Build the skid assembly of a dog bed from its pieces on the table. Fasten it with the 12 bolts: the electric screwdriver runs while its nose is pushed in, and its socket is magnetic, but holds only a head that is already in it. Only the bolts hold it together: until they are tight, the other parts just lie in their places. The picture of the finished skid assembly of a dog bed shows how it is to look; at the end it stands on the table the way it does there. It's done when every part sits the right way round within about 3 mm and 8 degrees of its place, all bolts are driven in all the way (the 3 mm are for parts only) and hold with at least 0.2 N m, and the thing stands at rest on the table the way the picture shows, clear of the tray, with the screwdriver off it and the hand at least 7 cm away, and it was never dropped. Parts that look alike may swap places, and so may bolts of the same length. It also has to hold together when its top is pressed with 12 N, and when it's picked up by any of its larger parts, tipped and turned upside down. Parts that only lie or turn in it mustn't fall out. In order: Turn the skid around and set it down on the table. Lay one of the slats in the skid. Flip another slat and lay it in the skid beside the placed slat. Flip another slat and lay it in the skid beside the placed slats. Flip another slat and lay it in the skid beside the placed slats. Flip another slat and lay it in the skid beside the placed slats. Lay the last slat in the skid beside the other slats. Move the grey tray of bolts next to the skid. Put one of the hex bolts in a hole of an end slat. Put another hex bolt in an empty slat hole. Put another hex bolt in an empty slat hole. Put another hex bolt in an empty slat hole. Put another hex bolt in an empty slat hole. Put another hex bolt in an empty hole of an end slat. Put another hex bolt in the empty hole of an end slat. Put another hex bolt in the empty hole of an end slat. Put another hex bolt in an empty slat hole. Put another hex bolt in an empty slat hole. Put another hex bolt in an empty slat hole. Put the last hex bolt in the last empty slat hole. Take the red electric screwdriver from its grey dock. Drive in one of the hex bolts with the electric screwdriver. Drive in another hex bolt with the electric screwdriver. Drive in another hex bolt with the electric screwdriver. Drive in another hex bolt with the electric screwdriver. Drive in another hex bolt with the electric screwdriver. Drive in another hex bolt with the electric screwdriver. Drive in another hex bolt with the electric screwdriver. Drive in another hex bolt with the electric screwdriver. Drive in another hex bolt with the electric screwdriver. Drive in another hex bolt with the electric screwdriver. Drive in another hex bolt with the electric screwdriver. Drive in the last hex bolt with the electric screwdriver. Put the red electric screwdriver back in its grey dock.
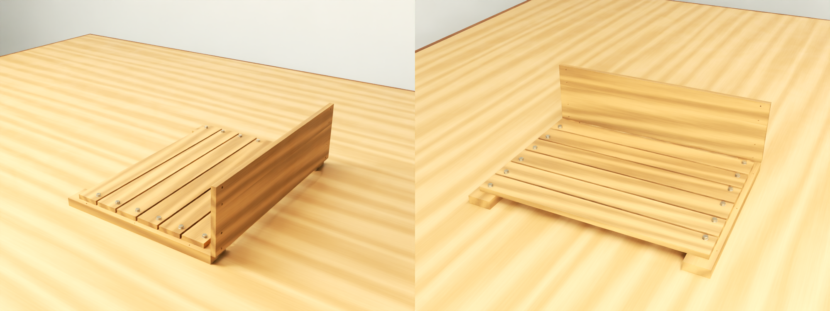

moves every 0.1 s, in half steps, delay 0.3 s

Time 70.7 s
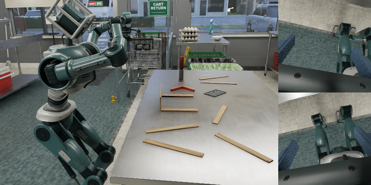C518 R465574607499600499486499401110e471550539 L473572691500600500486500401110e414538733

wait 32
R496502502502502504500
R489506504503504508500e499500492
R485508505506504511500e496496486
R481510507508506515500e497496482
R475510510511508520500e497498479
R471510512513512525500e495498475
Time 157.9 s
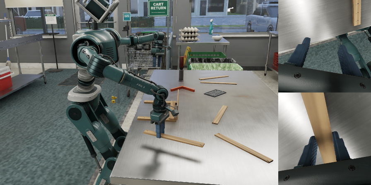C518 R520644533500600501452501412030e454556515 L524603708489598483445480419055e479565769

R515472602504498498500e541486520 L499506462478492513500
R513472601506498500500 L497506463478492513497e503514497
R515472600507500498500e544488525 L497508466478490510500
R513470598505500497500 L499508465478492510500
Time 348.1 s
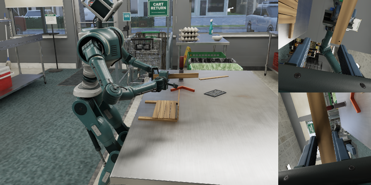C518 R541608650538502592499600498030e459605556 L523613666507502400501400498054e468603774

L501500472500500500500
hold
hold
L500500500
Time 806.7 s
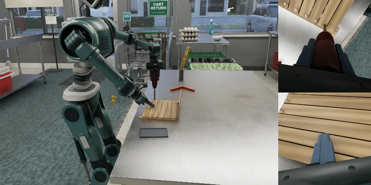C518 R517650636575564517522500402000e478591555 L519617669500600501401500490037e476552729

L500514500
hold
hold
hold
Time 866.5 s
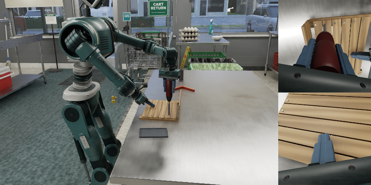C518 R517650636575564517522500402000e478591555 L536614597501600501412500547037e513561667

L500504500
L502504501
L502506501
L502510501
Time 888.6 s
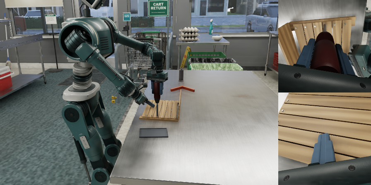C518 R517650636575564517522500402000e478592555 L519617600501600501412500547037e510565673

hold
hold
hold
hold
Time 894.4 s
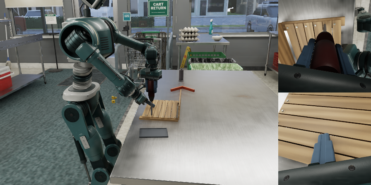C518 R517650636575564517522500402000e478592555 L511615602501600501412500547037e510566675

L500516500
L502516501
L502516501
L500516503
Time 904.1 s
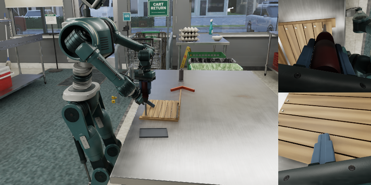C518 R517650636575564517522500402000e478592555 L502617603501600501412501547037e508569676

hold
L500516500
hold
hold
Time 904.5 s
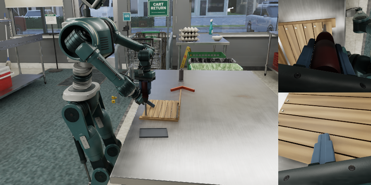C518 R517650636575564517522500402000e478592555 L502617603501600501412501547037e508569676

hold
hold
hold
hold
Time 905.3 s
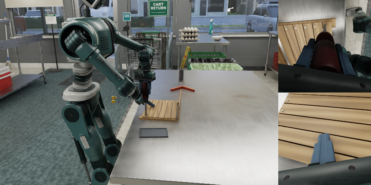C518 R517650636575564517522500402000e478592555 L503618603501600501412500547037e508569676

hold
hold
hold
L499514502
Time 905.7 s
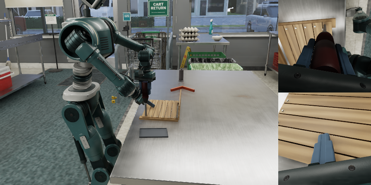C518 R517650636575564517522500402000e478592555 L503618603501600501412500547037e508569676

hold
hold
hold
hold
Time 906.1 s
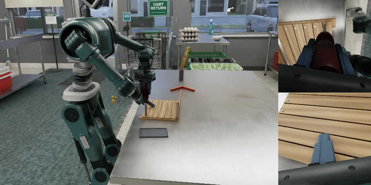C518 R517650636575564517522500402000e478592555 L502618603501600501412501547037e508569676

hold
hold
hold
hold
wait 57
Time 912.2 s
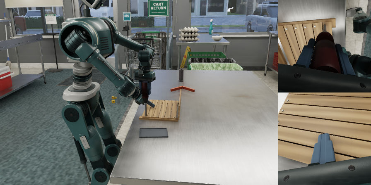C518 R517650636575564517522500402000e478592555 L502618603501600501412501547037e508569676

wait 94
L500506500
L500486500
L499458502e510478501
L499432502
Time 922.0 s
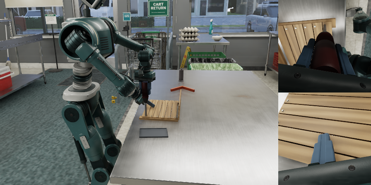C518 R517650636575564517522500402000e478592555 L503618603501600501412501547037e508569676

L500416500e527434497
L501410498e532406496
L504408501e525412498
L503412505e517416502
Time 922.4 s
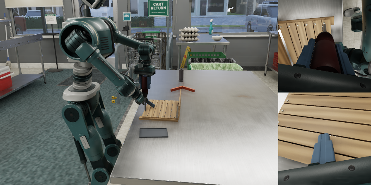C518 R517650636575564517522500402000e478592555 L502604603501600501412500547037e512561676

L507426522500494500500
L517446554500484500500e494456556
L524466579500478500500e481454587
Re499498502 L528484590500476500500
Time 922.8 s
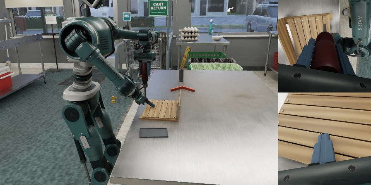C518 R517650636575564517522500402000e478591555 L503586605501600501411500545037e516543677

L528496593500474500500e462486596
Re501506498 L528500593502474501500
L531496596500474500500
L530500597500474500500
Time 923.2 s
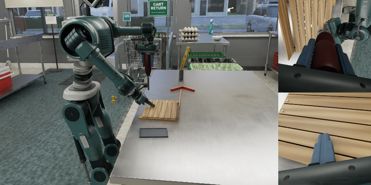C518 R517650636575564517522500402000e478592555 L508582624501600501404500528037e509537697

R498504493 L528500596500474500500
R499484489 L528498593500474500500
R499468470499500504500 L528498593500474500500
R493466438498496506500e522482429 L527496592502474501500
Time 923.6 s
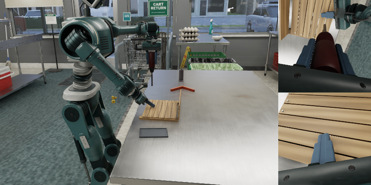C518 R517650636575564517522500402000e478591555 L515582645500600500400500509037e496536716

R489474411498494509500 L528498590503474500500
R490478399497494510500e512470394 L532500591501474498500
R489478396497494510500 L530500594500474500500
R489478396497494510500e496456394 L528500596500474500500
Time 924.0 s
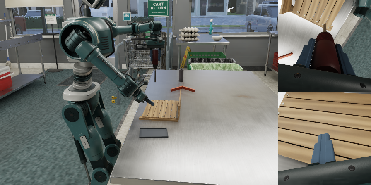C518 R515643624571568518524500403000e482588541 L521581665500600501401500488037e483536728

R489480396497494510500 L528500596501472498500
R488482395497494510500e482448398 L527500594501474498500
R487482396495494512514 L525498593500474500500
R487482399495494515507 L525498593500474500500
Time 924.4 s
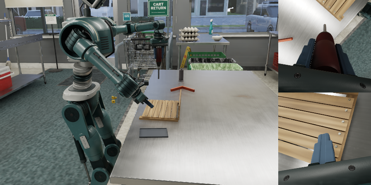C518 R513638601565574520529500404000e481579517 L528582686500600500405500468037e472535734

R487482399494496516509e464430416 L526504589501474498500
R488482397491496519500 L526514577501476498500
R491482394492496522511 L520524557502484501500
R491480394490496523500 L511534528502492501500
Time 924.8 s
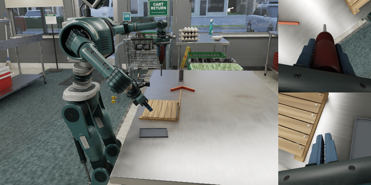C518 R510634578556581520533500406006e474565496 L534583707500600500413500450037e466535736

R491478394488498526511e455422451 L503530505
R492482393488498529500 L500514497
R493484391487498531513
R490482392487498531500
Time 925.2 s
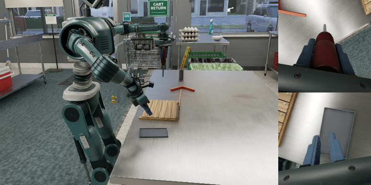C518 R507629555540590515536499407026e463548482 L537589715499600501418500443037e466536736

R489478393487498531513
R489478396487498531500
R490480404488498529508
R491486418489498525500e487482497
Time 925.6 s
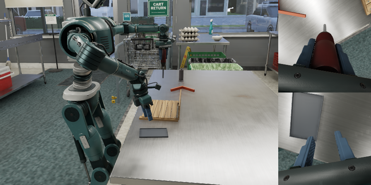C518 R505625531518598507538499407048e452537476 L537590714499600501418500443037e466536736

R493492441491500516500 Le499498502
R497498473e500494500
L499498502500500500500e499508502
R501498498e504494501
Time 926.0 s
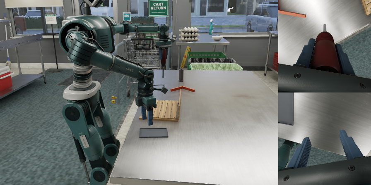C518 R504622514501600500539500408056e447535474 L537590714500600501418500443037e466534736

Le500508500
R503498500500500500500e504494501
hold
hold
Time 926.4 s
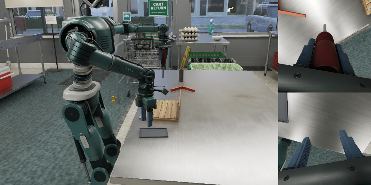C518 R504621513501600499539499408056e447534474 L537589715500600500418500443037e466535736

R497502500
hold
hold
B500502499
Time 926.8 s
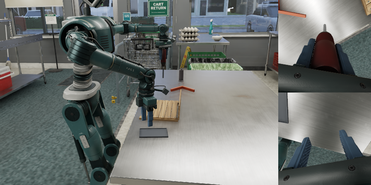C518 R503621513500600499539499408056e447534475 L537590715500600501418500443037e466535736

B499506498
L500498500 B499510497
B499514496
B499517495
B498521493
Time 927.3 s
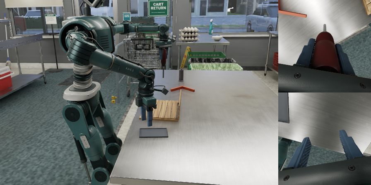C518 R503621515500600499538499408056e447534477 L538590716500600501417500444037e467535738

B498524492
B498527492
B498529491
B497531490
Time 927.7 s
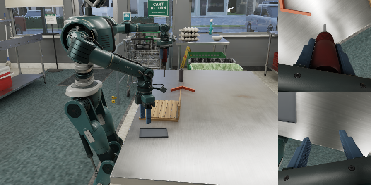C518 R501621522500600499536499407056e444534485 L540590723500600501416500445037e470535746

B497533489
B497535489
B497537488
B497537488
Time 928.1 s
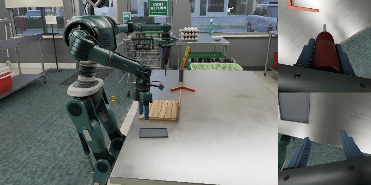C518 R499621534500600499533499406056e441534498 L544590733500600501415500448037e475535758

R500500500 B497537488
B497537488
B497538488
B497537488
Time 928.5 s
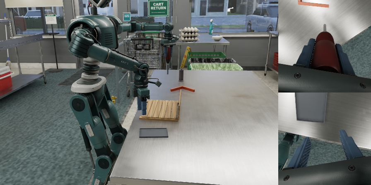C518 R497621547500600499530499405056e438534514 L549590745500600501413500451037e481535773

B497535489
B497533490
B497532490
B498530490
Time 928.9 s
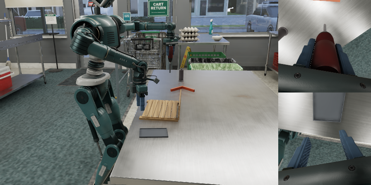C518 R496621561500600499526499404056e435534530 L555590757500600500411500454037e488535787

B498527491
B498524492
B498521493
B499517495
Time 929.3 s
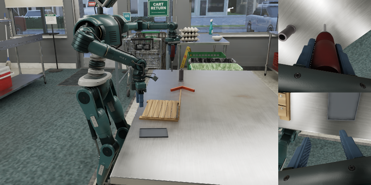C518 R495621572500600499524499403056e434534543 L560590766500600500410500457037e493535798

B499514496
B499510497
B499506498
hold
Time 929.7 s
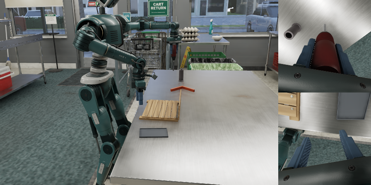C518 R495621579500600499522499402056e433534551 L563590772500600500409500458037e497535805

hold
hold
hold
hold
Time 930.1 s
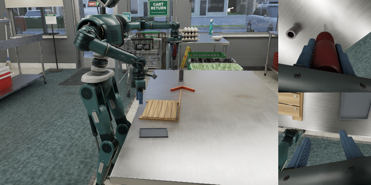C518 R495621580500600499522499402056e433534552 L564590772500600501409500459037e498535806

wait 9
L506498508
L519498527
L535496548
L549496566
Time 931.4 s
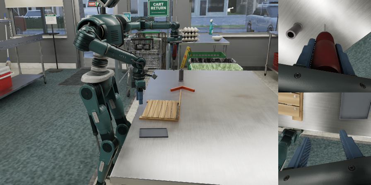C518 R495621580500600499522499402056e433534552 L564590773500600501409500459037e498535806

L555496577
L557496584501502498500
L556496582
L545498568
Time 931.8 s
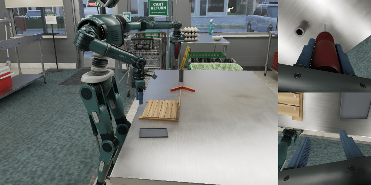C518 R495621580500600499522499402056e433534552 L573589784499600500409499459037e502536803

L532498546
L516498522
hold
hold
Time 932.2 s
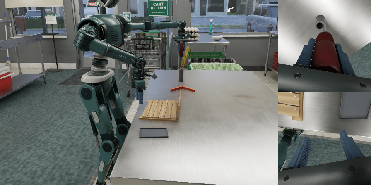C518 R495621580500600499522499402056e433534552 L584590801500600500409500459037e510536797

hold
hold
L500496500
hold
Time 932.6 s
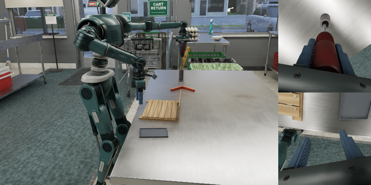C518 R495621580500600499522499402056e433534552 L585590802500600501409500460037e510536797

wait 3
L498510499
L496532499
L494552500
L497564500
L500568500e507516492
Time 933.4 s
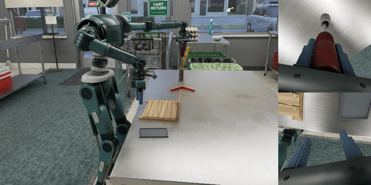C518 R495621580500600499522499402056e433534552 L585592802500600501409500460037e510538797

L500568500
L499564502
L499558502
L500542500
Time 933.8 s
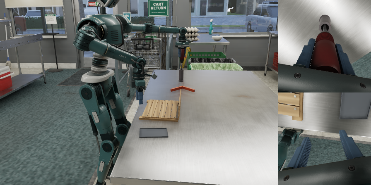C518 R495621580500600499521499402056e433533552 L584606802500600501409500460037e511542796

L500526500
L501514498
L502510501
L503506500
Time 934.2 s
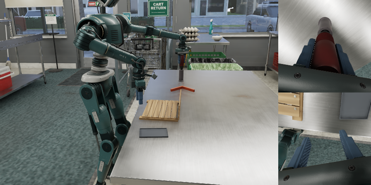C518 R495622580500600499522499402056e433533552 L584618802500600501409500460037e512546794

hold
hold
hold
hold
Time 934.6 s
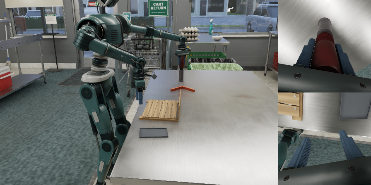C518 R495621580500600499522499402056e433533552 L584620802500600501409500459037e513547793

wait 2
L504508501498500499525
hold
L503508500501500498500
hold
L499498502
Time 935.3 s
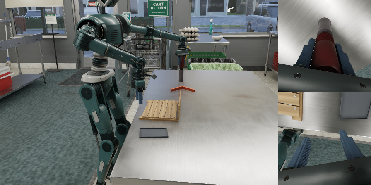C518 R495622580500600499521499402056e433533552 L584621802500600500409500459046e514547792

hold
hold
L500486500
L500466500
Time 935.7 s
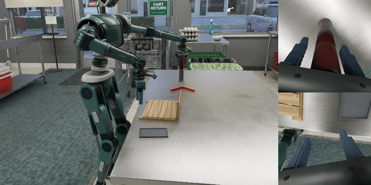C518 R495621580500600499522499402056e433533552 L584621802500600501409500459062e513547793

L499446502
L499432502
L502424501
L501424498
